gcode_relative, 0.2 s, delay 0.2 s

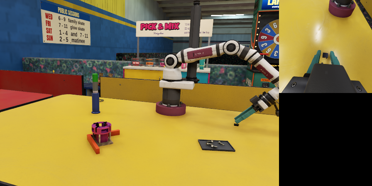R 102 340 29, -3 -70 -71, -100 5 0, 32. Camera 1145 196 340, -93 -31 -20, -32 95 2

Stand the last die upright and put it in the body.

G91 G1 X0.3 Y-0.1 Z-4.2
